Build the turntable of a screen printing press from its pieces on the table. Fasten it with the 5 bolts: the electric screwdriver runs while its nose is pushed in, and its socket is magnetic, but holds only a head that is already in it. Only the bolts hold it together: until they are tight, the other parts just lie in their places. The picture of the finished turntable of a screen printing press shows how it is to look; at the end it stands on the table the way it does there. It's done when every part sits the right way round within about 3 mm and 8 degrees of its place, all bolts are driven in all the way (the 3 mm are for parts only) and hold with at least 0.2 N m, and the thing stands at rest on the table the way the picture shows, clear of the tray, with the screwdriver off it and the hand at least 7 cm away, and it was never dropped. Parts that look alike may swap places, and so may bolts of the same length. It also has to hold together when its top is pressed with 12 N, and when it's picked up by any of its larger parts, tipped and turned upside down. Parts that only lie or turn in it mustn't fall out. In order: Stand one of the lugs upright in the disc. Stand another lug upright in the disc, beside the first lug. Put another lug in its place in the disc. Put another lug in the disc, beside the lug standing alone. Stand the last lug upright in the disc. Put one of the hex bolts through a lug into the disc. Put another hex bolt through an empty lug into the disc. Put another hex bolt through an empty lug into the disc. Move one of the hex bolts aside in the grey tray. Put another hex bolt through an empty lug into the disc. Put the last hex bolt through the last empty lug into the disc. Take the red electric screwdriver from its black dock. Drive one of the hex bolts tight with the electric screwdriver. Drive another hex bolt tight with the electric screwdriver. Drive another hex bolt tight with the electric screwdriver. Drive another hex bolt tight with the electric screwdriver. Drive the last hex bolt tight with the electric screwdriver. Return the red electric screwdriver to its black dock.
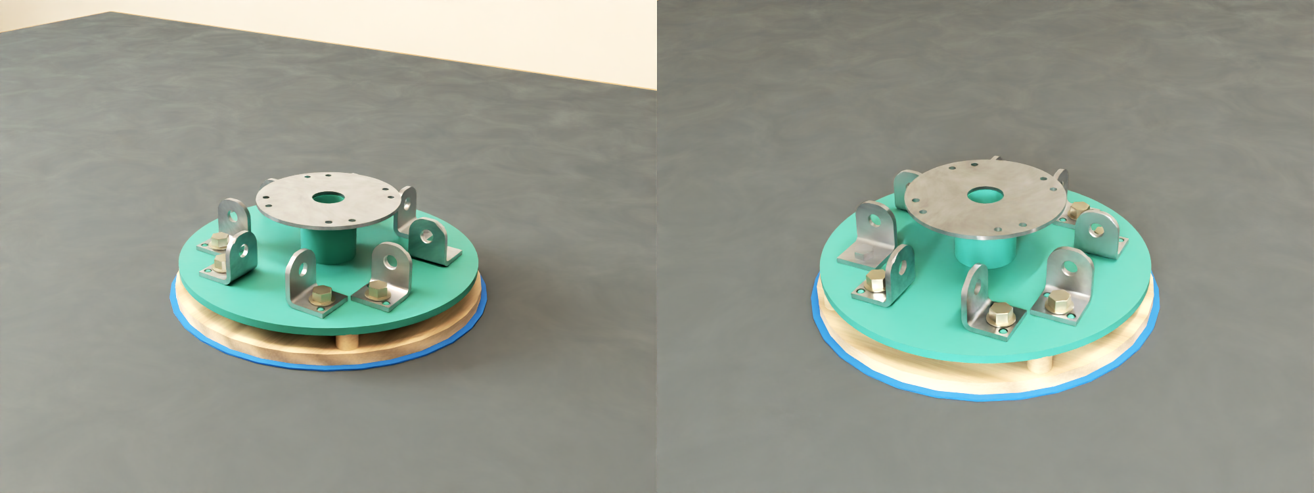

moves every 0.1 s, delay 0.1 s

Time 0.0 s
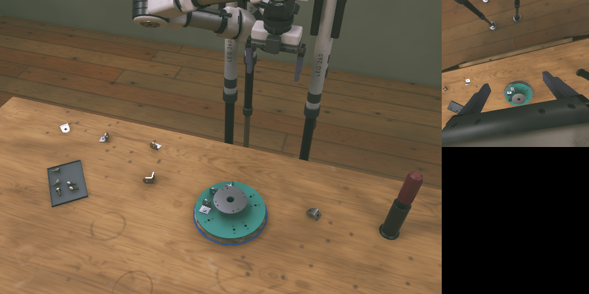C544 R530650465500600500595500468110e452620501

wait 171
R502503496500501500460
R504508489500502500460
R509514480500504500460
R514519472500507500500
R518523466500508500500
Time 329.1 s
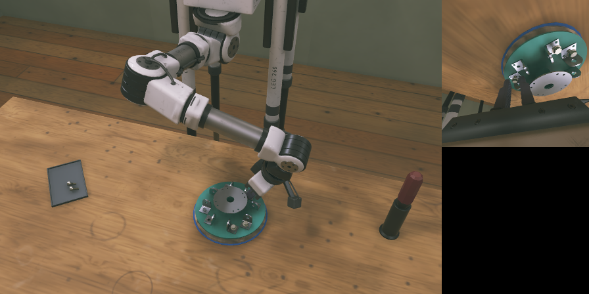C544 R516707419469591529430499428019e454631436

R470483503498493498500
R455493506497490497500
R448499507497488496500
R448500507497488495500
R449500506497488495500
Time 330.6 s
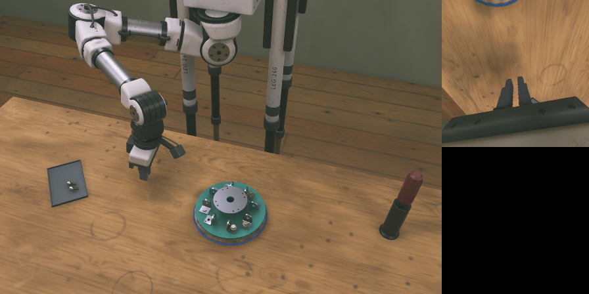C544 R444699426484599504482501402012e408631501

R448500506499487495500
R448500506500488495500
R448501507501488495500
R448501506501488495500
R451501504500488495500
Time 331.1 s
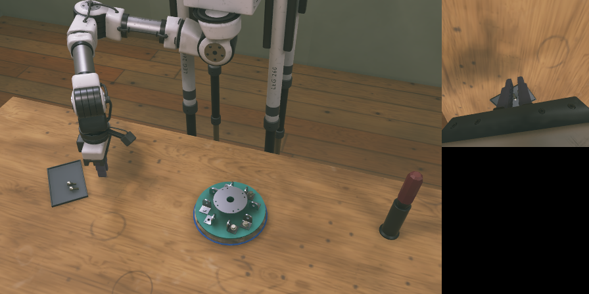C544 R416700429493600500504501400012e406638518

R460504503500490496500
R471510503500493497500
R485518502
R496523501
R501523500
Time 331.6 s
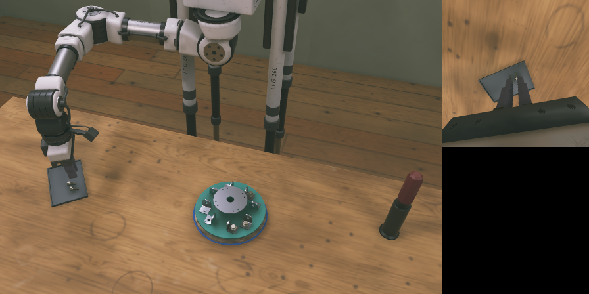C544 R398705431501600500519500402012e405645521

R501517500
R501509500
hold
hold
hold
hold
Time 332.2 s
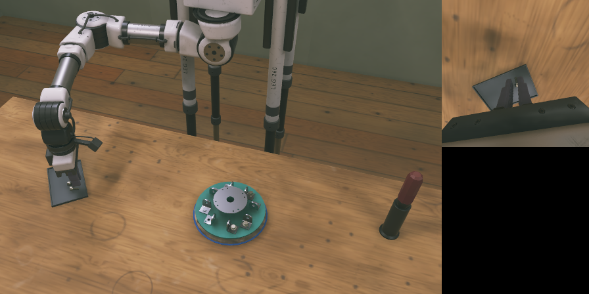C544 R398711431500600500519500402012e405647521

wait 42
R500502500501499500500
R499505500501497500500
R499506500500497500500
R500506500500497500500
R500505501500498500500
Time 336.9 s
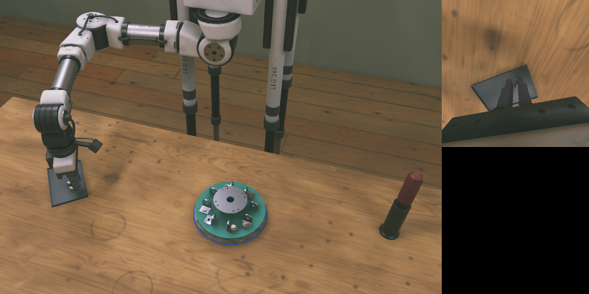C544 R398713431500600501522501403012e404648521

R500506500500498500500
R500507500500498500500
R500507500
R499506500500499500500
R499506500
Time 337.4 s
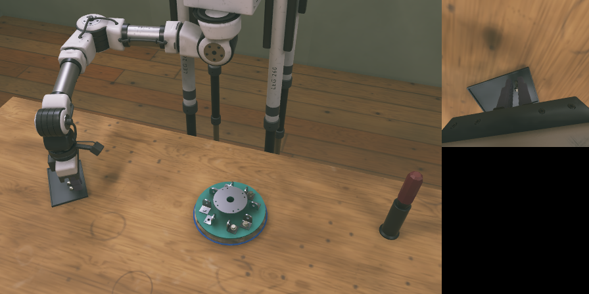C544 R398716431500600501525501403012e404649521

R500505500
R500504500
hold
hold
R500500500500500500488
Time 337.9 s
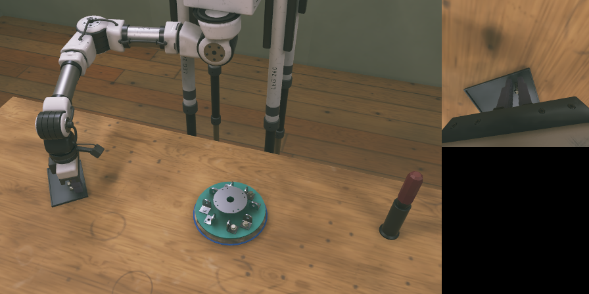C544 R398718431500600501526501403012e404650521

hold
hold
hold
hold
hold
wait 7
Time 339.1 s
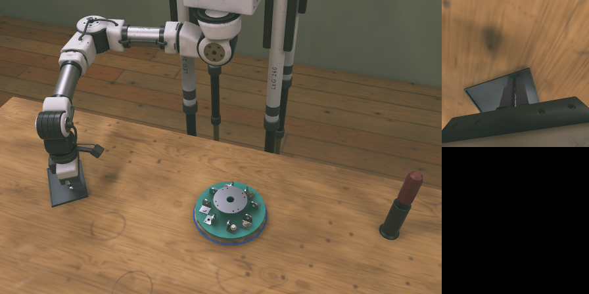C544 R398718431500600501526501403005e404650521

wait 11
R500497500
R499491501
R496486505
R490488516
R483493527
R480499532
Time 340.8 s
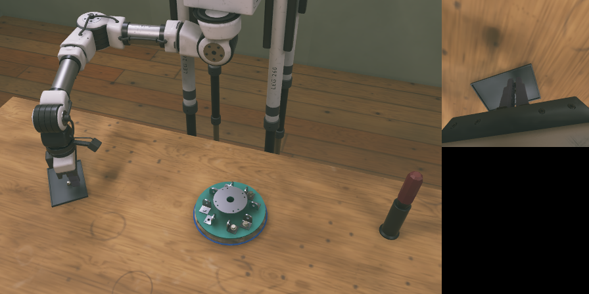C544 R396714434500600501526501403005e405648524

R481503530
R487509522
R493511513
R497511505
R499508501
